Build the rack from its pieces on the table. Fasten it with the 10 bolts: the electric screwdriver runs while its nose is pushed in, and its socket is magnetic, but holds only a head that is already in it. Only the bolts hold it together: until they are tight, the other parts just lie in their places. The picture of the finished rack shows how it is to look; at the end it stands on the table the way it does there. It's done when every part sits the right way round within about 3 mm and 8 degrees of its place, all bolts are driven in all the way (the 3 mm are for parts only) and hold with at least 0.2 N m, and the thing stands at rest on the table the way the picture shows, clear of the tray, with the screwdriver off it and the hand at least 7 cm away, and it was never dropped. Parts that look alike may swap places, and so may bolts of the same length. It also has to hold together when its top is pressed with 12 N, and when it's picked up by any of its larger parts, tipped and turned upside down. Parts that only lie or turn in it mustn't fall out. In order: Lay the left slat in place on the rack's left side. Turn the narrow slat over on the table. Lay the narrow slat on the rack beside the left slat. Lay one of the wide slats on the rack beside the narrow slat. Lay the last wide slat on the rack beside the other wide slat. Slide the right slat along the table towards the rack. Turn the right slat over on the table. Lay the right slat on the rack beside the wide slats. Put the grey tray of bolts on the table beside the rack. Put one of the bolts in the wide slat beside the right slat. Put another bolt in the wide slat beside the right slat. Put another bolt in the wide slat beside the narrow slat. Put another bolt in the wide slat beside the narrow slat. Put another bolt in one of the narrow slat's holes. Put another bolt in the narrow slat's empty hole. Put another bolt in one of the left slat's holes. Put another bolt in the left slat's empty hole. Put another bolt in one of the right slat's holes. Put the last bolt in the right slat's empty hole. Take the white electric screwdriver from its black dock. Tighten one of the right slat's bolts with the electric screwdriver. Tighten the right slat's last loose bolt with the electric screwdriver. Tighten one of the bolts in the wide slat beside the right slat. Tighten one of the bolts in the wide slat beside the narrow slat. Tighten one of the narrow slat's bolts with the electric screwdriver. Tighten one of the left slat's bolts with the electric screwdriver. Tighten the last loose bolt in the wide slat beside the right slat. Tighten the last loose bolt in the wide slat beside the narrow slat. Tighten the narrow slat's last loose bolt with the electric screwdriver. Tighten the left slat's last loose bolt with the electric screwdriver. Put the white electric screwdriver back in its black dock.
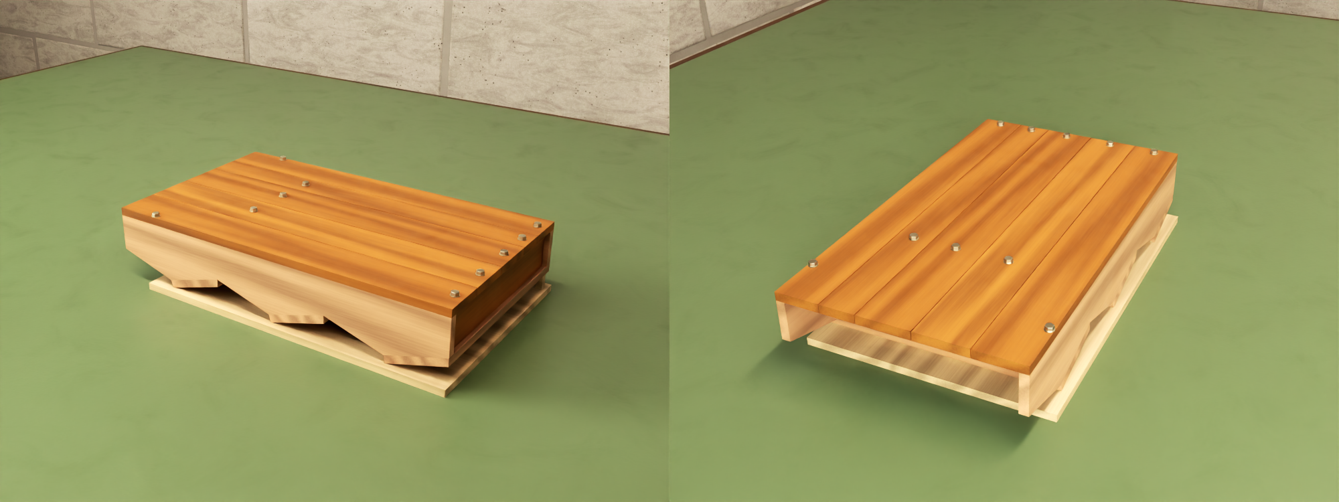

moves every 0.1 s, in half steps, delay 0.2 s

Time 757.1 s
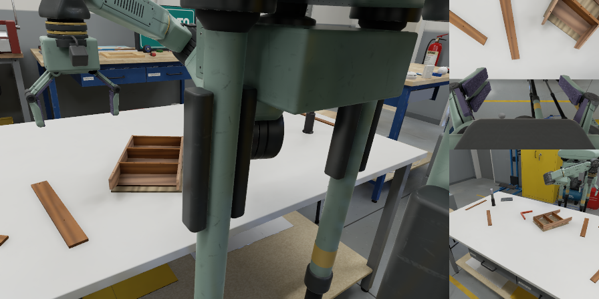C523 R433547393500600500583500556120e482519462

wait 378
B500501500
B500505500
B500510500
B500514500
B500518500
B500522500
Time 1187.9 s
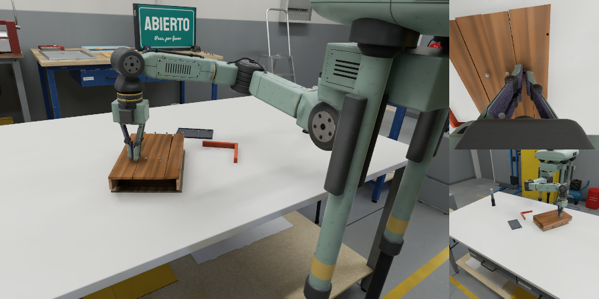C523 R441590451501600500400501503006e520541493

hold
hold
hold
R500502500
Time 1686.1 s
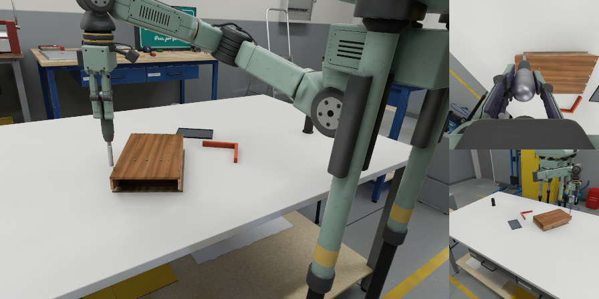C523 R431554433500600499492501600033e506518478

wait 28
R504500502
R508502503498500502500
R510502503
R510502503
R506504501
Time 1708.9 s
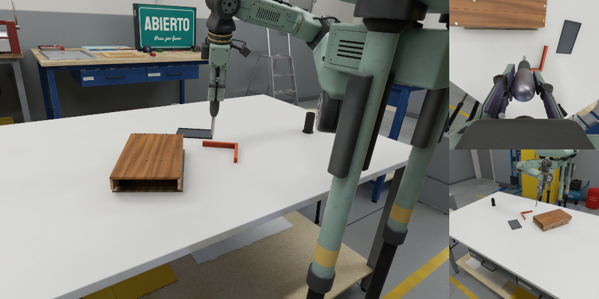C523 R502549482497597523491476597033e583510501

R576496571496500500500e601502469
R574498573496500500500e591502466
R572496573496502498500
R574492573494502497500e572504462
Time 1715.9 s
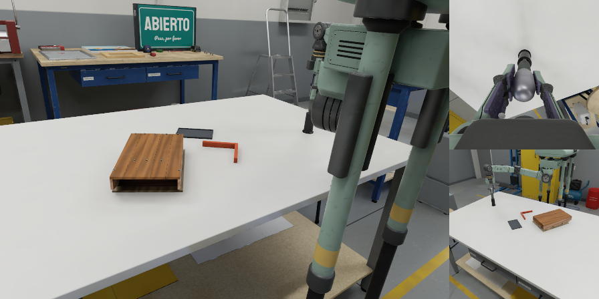C523 R597570573500600499491501600033e622527488

hold
hold
hold
hold
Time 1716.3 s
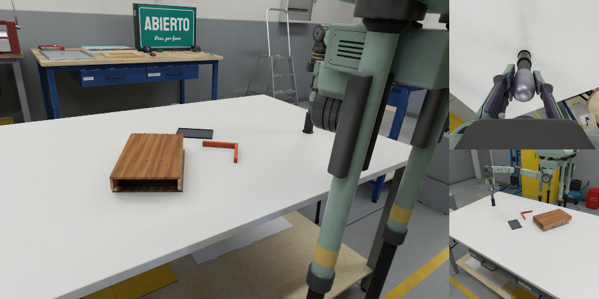C523 R597572573499600499491501600033e622527488

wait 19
R500500500498500500529
R500502500
hold
hold
hold
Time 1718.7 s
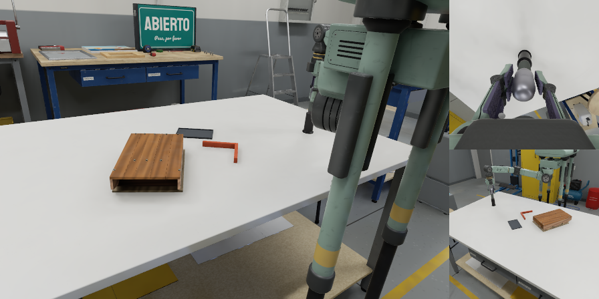C523 R597572573499600499491501600054e622528489

hold
hold
R500490500e500488498
R500478500
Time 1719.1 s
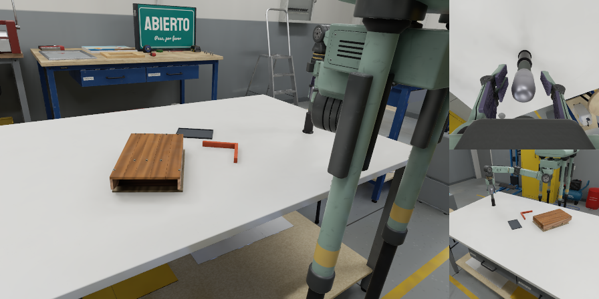C523 R597572573500600499491501600062e622528489

R500462500
R500450502
R500444502
R498444500
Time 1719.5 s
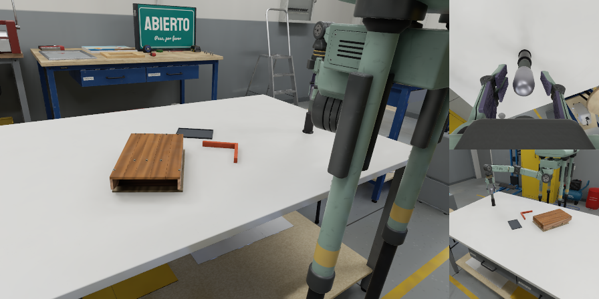C523 R597566573499600499491501600062e620523489

R498450500
R500464500e490476499
R500478500
hold
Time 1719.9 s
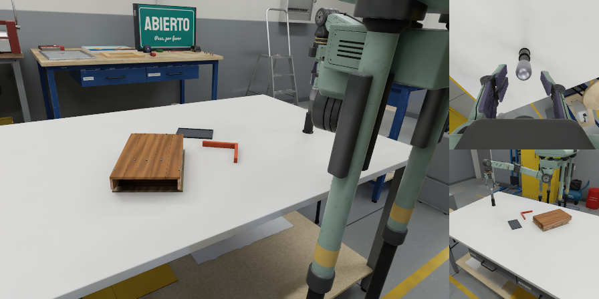C523 R597555573499600499491501600062e617518490

hold
R500500500
hold
hold
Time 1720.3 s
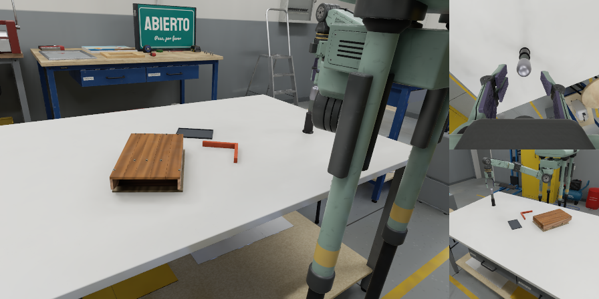C523 R597553573499600499491501600062e617517490

hold
hold
hold
hold
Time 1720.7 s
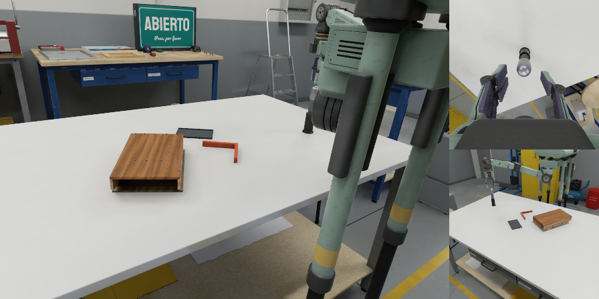C523 R597553573500600499491501600062e617517490

hold
hold
hold
hold
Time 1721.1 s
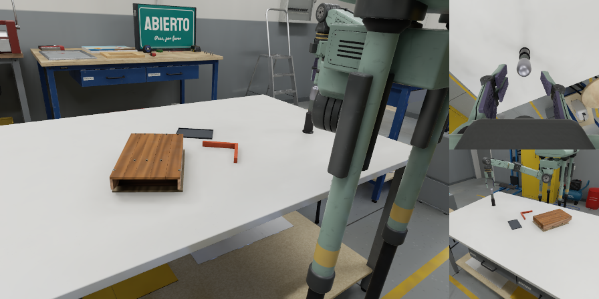C523 R597553573500600499491501600062e617517490

done
